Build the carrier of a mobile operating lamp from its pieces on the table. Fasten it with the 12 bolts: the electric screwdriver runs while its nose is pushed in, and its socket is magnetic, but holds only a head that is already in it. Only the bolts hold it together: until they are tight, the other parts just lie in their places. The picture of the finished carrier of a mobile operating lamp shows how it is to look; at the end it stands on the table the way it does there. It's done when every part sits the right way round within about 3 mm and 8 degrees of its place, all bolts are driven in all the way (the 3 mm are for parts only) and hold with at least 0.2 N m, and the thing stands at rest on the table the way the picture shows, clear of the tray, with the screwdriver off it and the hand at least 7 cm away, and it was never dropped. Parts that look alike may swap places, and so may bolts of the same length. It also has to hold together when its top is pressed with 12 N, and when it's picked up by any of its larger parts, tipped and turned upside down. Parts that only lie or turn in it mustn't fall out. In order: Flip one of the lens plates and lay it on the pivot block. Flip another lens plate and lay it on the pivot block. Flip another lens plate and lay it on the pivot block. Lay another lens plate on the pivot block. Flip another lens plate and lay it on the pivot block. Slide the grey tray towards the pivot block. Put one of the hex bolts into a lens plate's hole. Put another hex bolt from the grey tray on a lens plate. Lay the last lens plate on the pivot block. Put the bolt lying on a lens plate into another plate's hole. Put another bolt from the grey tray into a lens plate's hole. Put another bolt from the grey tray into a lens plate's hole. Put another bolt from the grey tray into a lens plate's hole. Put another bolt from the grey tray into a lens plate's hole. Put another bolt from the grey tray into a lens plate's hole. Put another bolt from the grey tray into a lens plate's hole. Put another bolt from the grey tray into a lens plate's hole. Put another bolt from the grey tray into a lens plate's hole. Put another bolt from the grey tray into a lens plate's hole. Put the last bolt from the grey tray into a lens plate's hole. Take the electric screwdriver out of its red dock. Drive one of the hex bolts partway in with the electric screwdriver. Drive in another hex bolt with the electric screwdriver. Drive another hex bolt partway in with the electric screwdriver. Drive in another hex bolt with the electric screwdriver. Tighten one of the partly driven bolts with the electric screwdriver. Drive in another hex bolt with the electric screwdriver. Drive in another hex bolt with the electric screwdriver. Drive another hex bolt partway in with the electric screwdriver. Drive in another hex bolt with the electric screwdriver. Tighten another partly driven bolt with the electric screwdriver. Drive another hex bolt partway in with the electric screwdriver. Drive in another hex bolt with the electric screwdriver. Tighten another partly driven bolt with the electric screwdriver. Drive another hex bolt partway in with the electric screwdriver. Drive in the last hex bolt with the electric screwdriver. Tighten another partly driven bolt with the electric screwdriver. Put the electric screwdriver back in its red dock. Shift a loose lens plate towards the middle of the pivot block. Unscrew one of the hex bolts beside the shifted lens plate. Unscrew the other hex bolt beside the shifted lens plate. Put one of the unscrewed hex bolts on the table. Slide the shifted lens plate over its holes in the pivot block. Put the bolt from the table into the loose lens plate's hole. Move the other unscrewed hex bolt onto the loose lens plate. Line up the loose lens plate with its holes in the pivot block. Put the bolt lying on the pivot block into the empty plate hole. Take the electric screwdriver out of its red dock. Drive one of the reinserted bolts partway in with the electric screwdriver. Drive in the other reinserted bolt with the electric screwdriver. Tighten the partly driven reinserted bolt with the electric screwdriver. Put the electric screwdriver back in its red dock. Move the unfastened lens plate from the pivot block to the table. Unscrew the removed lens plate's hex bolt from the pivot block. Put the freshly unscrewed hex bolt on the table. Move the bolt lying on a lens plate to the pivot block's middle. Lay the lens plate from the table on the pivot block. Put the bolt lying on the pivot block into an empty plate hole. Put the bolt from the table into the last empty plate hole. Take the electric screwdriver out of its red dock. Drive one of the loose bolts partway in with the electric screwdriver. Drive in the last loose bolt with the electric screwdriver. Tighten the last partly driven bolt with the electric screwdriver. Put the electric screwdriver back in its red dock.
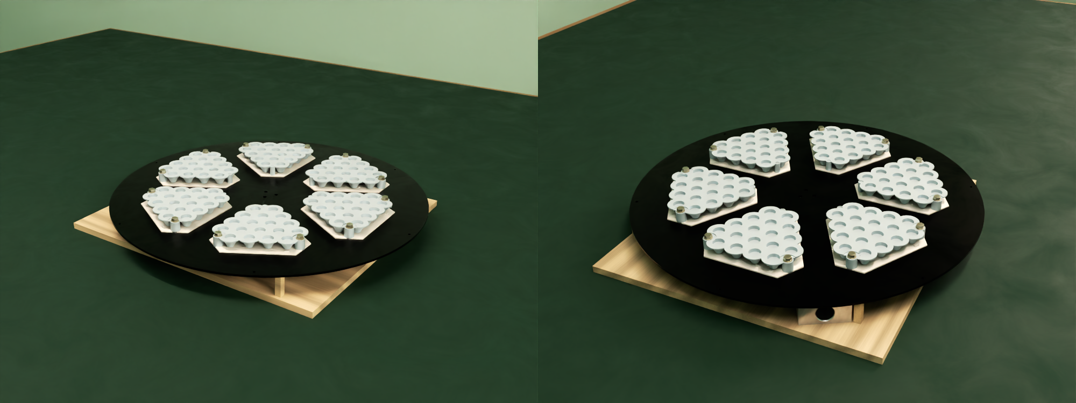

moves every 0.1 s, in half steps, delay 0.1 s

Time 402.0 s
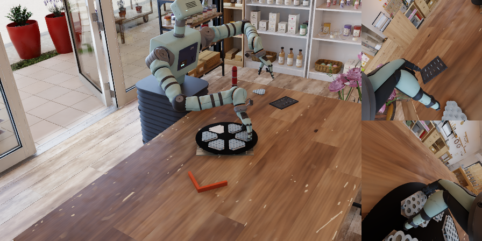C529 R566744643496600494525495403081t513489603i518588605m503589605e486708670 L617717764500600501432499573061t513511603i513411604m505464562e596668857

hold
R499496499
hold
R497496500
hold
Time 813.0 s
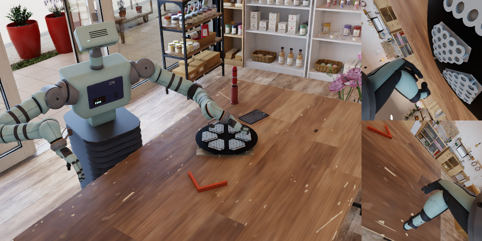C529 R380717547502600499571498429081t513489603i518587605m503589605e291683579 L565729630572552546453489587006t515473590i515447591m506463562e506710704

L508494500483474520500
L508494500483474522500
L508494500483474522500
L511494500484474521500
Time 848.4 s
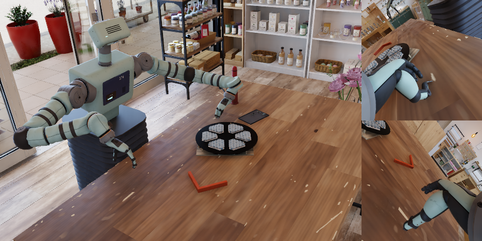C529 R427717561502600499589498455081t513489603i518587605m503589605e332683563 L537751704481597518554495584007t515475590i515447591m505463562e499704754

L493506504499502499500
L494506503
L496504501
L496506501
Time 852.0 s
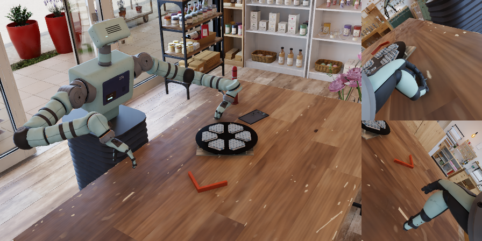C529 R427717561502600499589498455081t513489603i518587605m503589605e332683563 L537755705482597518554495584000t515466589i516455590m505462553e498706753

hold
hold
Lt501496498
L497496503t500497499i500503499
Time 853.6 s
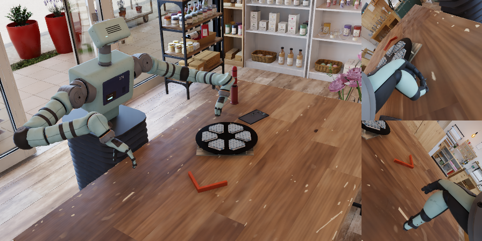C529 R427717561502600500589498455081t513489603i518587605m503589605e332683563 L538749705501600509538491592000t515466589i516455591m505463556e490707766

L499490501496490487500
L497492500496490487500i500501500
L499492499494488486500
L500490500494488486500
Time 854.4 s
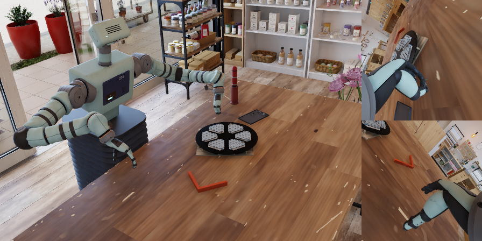C529 R427717561502600499589498455081t513489603i518587605m503589605e332683563 L539746704521598505519491598000t515466589i516455591m505463556e481711773

L500490500500488486500
L499492501500488486500e484514504
L499492501502490484500
L497492500502490484500
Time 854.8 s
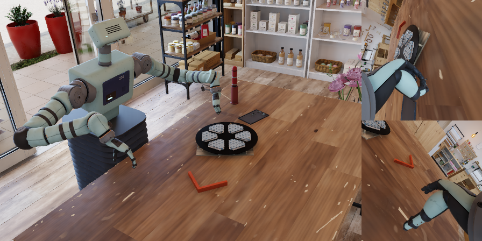C529 R427717561502600500589498455081t513489603i518587605m503589605e332684563 L539745704531595508510489599000t515466590i516455591m505463556e478713775

L499490499500488486500
L499490499500488486500
L500492500502490484500
L501492499502490484500
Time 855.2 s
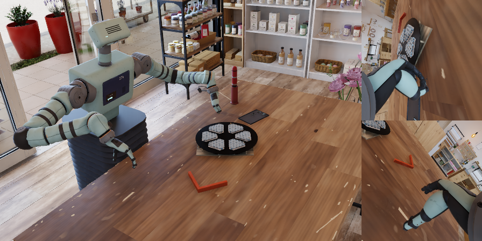C529 R427717561502600499589498455081t513489603i518587605m503589605e332683563 L540743704541590512499487599000t515466590i516455591m505463556e474715776

L500492497502488484500
L499492499500488486500
L500492500500490486500
L500492500503490486500
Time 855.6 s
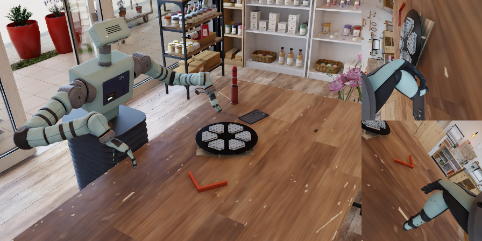C529 R427717561502600499589498455081t513489603i518587605m503589605e332683563 L540741704550585516489487599000t515466590i516455591m505463556e472718775

L499492499503488486500
L499492499503488486500e487522487
L499492499503490486500
L500490500506490486500
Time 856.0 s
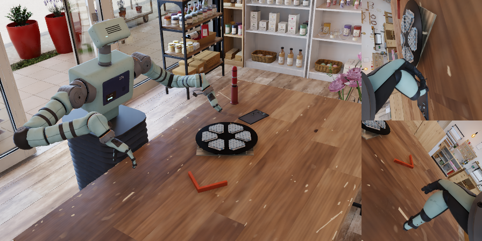C529 R427717561502600499589498455081t513489603i518587605m503589605e332683563 L541740704557579523480487597000t515466589i516455591m505463556e469722773

L499490501507488487500
L500490500506488486500
L501492499506490486500
L501492499507490487500
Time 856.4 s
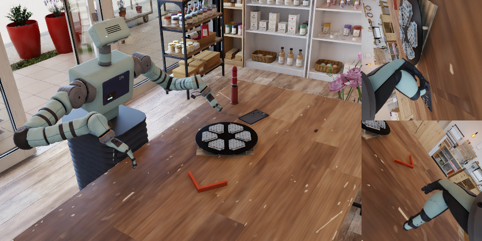C529 R427717561502600499589498455081t513489603i518587605m503589605e332683563 L541738704562571531470485594000t515466589i516455591m505463556e468725770

L500492497507488487500i500501500
L500492497506488486500
L500490497506490486500
L501492499507490487500
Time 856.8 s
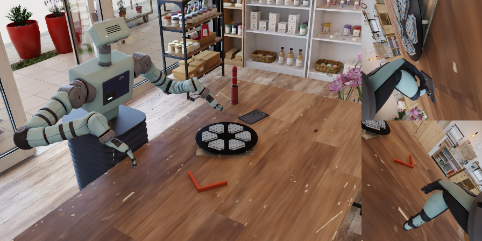C529 R427717561502600499589498455081t513489603i518587605m503589605e332683563 L542737703566563540460484590000t515466589i516456591m505463556e467729766

L500494500507488487500
L500494500507488487500
L501492499507490485500t500499500
L504492496506490486500
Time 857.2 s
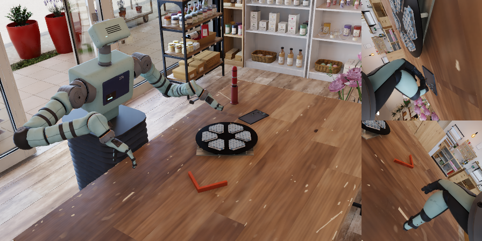C529 R427717561502600499589498455081t513489603i518587605m503589605e332683563 L542735703568554550451483586000t515466589i516456591m505463556e467732762

L510490496504488490500
L517488492503484494500
L523486486501484496500
L527486485501484499500
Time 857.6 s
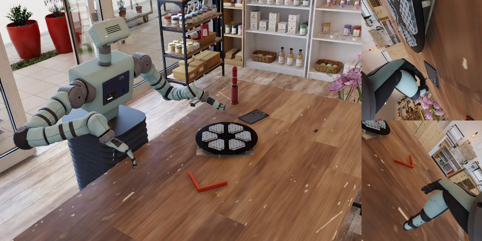C529 R427717561502600499589498455081t513489603i518587605m503589605e332683563 L545733702566548558441484579000t515465590i516456591m505463557e469734754

L528484486500482500500
L527486485500482500500
L526490483500482500500
L526492483500482500500
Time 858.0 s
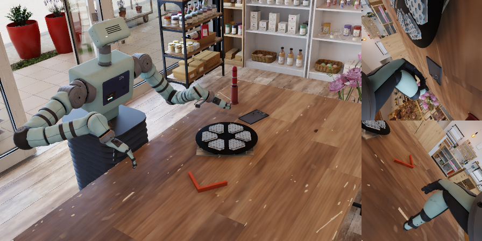C529 R427717561502600499589498455081t513489603i518587605m503589605e332683563 L552731698557548567431484570000t515465590i516456591m505463557e475735741

L527496482500482500500
L527498482499482499500
L528498483500484497500
L528500483500484500500
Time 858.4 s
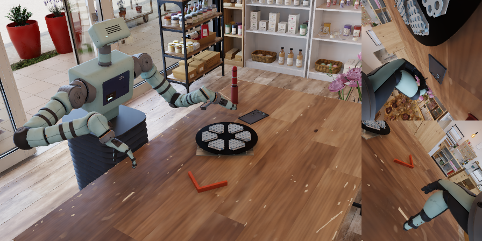C529 R427717561502600499589498455081t513489603i518587605m503589605e332683563 L558731695547547574421484560000t515465590i516456591m505463557e479734730

L526500483500482500500
L527500482500482500500
L528500483500484500500
L523500489499488499500
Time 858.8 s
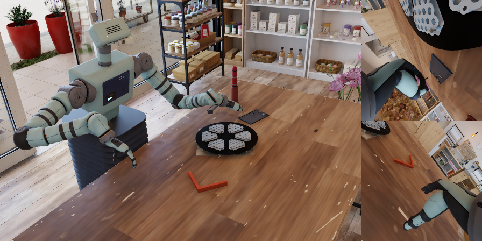C529 R427717561502600499589498455081t513489603i518587605m503589605e332683563 L565731691536547581414484548000t515465590i516456591m505463557e484730720

L516498493499492499500
L509496497499496499500
L501498501
L499498501500500500500
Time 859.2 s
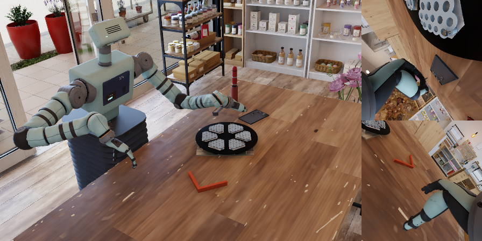C529 R427717561502600500589498455081t513489603i518587605m503589605e332683563 L568732689532547582411485543000t515465590i516456591m505463557e485728717

hold
hold
hold
hold
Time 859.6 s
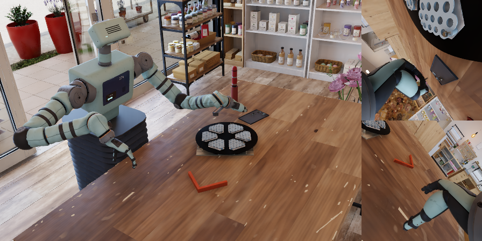C529 R427717561502600500589498455081t513489603i518587605m503589605e332683563 L568732689532547582411484543000t515465590i516456591m505463557e485728717

hold
B500499498
B501496489
B501489474
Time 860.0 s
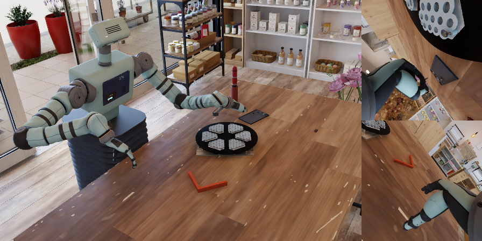C529 R426717560502600499589498455081t513489603i518587605m503589605e330683563 L568732688532547582411484544000t515465590i516456591m505463557e485728715

B501483458
L493492496 B502478445
B502475438
B502474437
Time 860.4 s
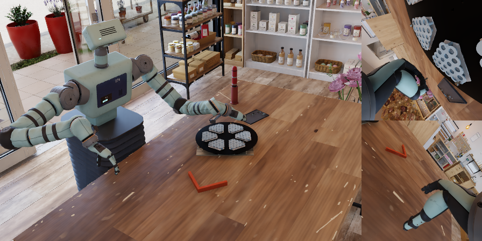C529 R403717549502600499582498442081t513489603i518587605m503589605e305683566 L561732655543547577418484556000t515465590i516456591m505463557e483728690

B502477443
B502481452
B501487467
B500494484
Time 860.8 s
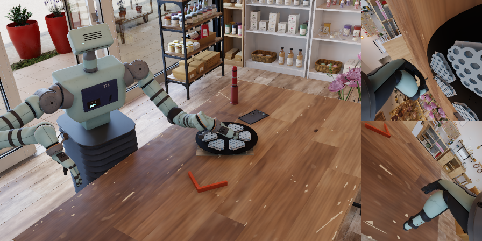C529 R373717539502600499571498430081t513489603i518587605m503589605e283683571 L547731618555547569428484568000t515465590i516456591m505463556e477728669

hold
hold
hold
hold
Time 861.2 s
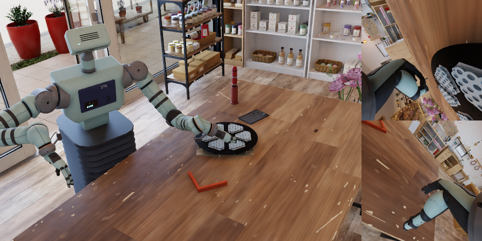C529 R371717539502600499570498429081t513489603i518587605m503589605e282683572 L546732616556547568430484569000t515465590i516456591m505463557e477728668

hold
hold
hold
hold
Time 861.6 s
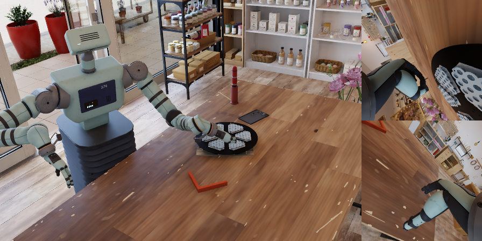C529 R371717539502600499570498429081t513489603i518587605m503589605e282683572 L546732615556547568430484569000t515465590i516456591m505463557e477728668

hold
hold
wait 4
L500498503
L500504503
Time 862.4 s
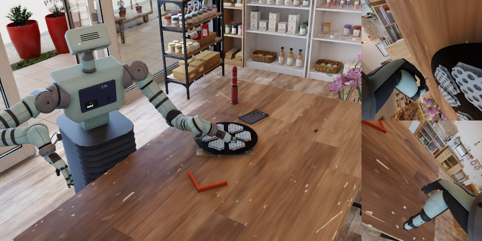C529 R371717539502600499570498429081t513489603i518587605m503589605e282683572 L546732616556547568430484569000t515465590i516456591m505463557e477728668

L500512503
L500522503
L500530506499498501500
L500528506
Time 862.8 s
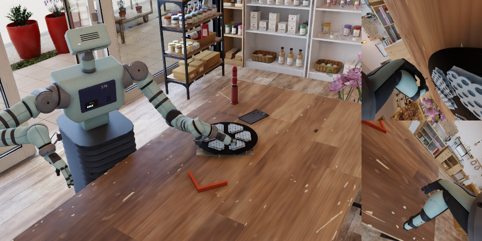C529 R371717539502600499570498429081t513489603i518587605m503589605e282683572 L546737616556547568429484569000t515465590i516456591m505463557e476729669

L500522503
L500516500
L500508500
hold
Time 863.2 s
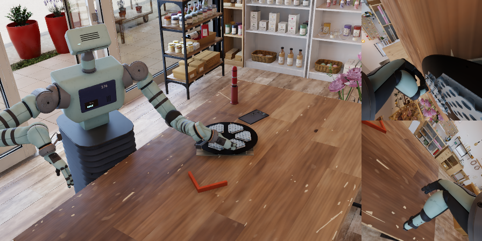C529 R371717539502600499570498429081t513489603i518587605m503589605e282683572 L546741616555548568429484569000t515465590i516456591m505463557e475730670

L500498503
hold
hold
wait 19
L499498501499498496500
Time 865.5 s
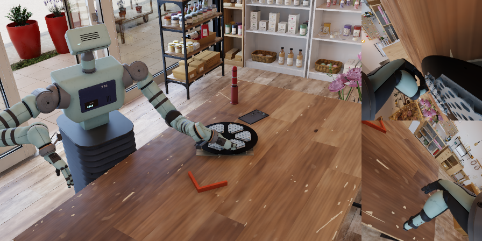C529 R371717539502600499570498429081t513489603i518587605m503589605e282683572 L546741616555548568429484569000t515465590i516456591m505463557e475730670

L497498503497496491500
L497496503496496487500
L497496503494494486500
L496496504497494489500
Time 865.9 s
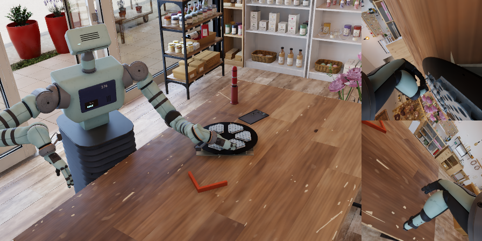C529 R371717539502600499570498429081t513489603i518587605m503589605e282683572 L546741616557545569426493566000t515465590i516456591m505463557e475731670

L497496503499498493500
hold
hold
hold
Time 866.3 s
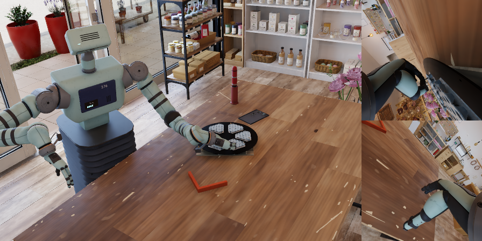C529 R371717539502600499570498429081t513489603i518587605m503589605e282683572 L545741616558543569425495566000t515465590i516456591m505463557e474731671

hold
hold
hold
hold
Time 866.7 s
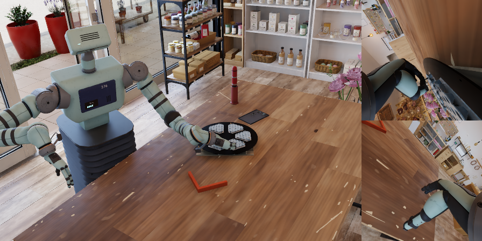C529 R371717539502600499570498429081t513489603i518587605m503589605e282683572 L545741616558543569425495566000t515465590i516456591m505463557e474731671

hold
hold
hold
hold
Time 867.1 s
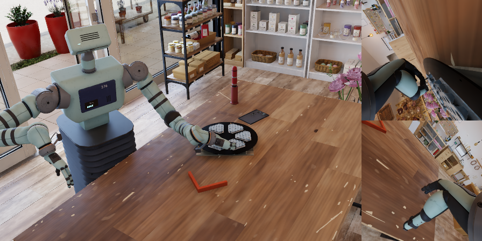C529 R371717539502600499570498429081t513489603i518587605m503589605e282683572 L545741616558543569425495566000t515465590i516456591m505463557e474731671

hold
hold
hold
hold
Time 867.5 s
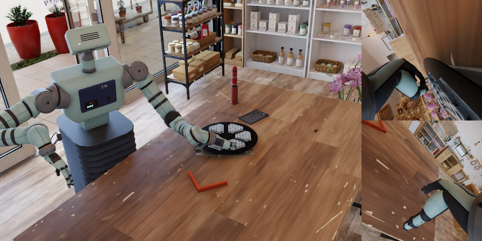C529 R371717539502600499570498429081t513489603i518587605m503589605e282683572 L545741616558543569425495566000t515465590i516456591m505463557e474731671

hold
hold
hold
hold
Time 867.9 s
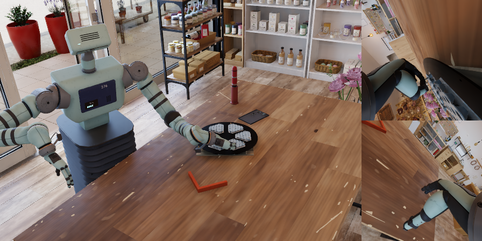C529 R371717539502600499570498429081t513489603i518587605m503589605e282683572 L545741616558543569425495566000t515465590i516456591m505463557e474731671

L501500501
hold
L501500501
hold
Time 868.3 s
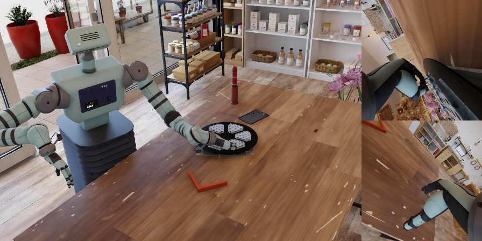C529 R371717539502600499570498429081t513489603i518587605m503589605e282683572 L545741616558543569425495566000t515465590i516456591m505463557e474731670

L501498504
L501498504
L501500504499498499500
L500500503500498494500
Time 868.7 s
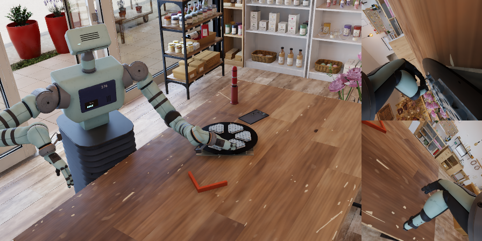C529 R371717539502600499570498429081t513489603i518587605m503589605e282683572 L546742616557543569424496565000t515465590i516456591m505463557e474731671

L497498500502500490500
L497498500502502487500
L499498501503500486500
L499498501504500484500
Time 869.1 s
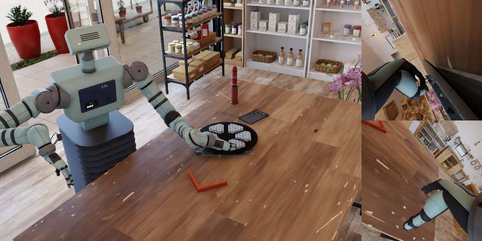C529 R371717539502600499570498429081t513489603i518587605m503589605e282683572 L545742616561537570424502565000t515465590i516456591m505463557e474731671

L499498501502500487500
L500498503500500492500
hold
hold
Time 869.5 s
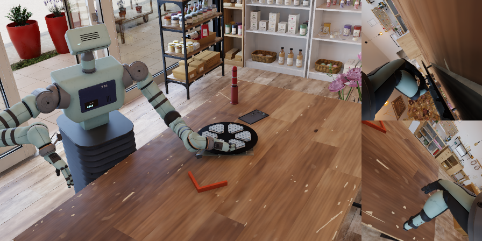C529 R371717539502600499570498429081t513489603i518587605m503589605e282683572 L545742616564532570425506565000t515465590i516456591m505463557e474732672

hold
hold
hold
hold
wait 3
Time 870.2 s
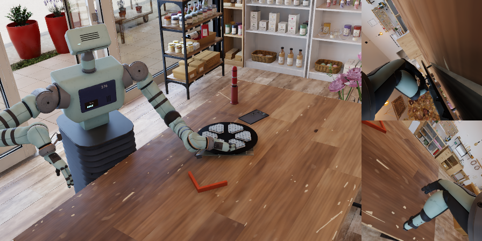C529 R371717539502600499570498429081t513489603i518587605m503589605e282683572 L545742616564532570425506565000t515465590i516456591m505463557e474732672

hold
hold
hold
hold
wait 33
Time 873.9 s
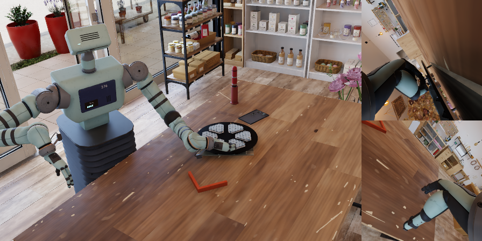C529 R371717539502600499570498429081t513489603i518587605m503589605e282683572 L545742616564532570425506565000t515465590i516456591m505463557e474732672

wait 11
Lm500500501
L499498501t500501500i500499500m500500502
Lt500503501i500497501
Lm500502504
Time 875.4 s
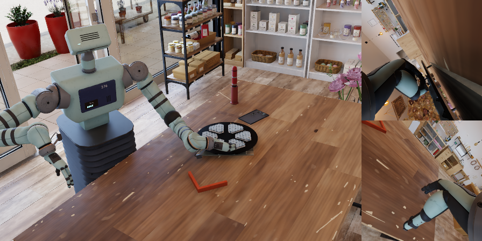C529 R371717539502600499570498429081t513489603i518587605m503589605e282683572 L545742616564532570425506565000t515465590i516455591m505463558e474732672

Lt500503501m500501504
hold
L499498501m500499502
L497498503
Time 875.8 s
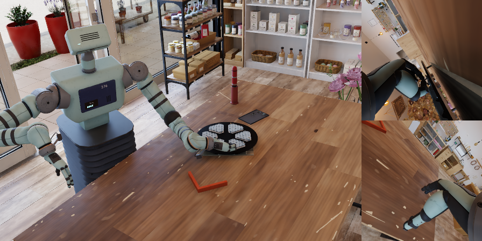C529 R371717539502600499570498429081t513489603i518587605m503589605e282683572 L545742616564532570425506565000t515468591i516453592m505464562e474732672

hold
hold
L499496501t500504500i499495500
L500494500
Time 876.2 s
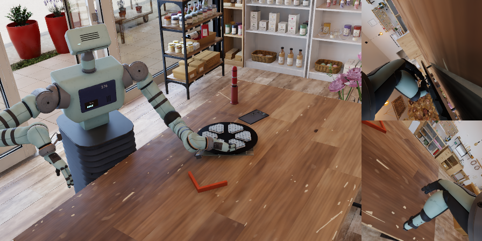C529 R371717539502600499570498429081t513489603i518587605m503589605e282683572 L545742616564532570425506565000t515469591i516453592m505463562e474732672

hold
hold
L499496501
L497494500
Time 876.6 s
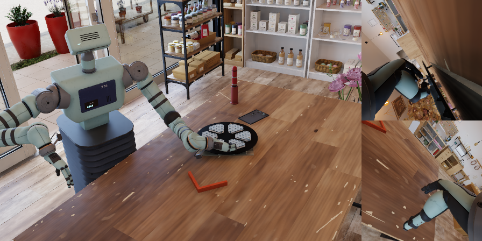C529 R371717539502600499570498429081t513489603i518587605m503589605e282683572 L545741616564532570425506565004t515472591i515448592m505463562e474732671

L494488497
L492480494
L492468491
L489452489i500501500
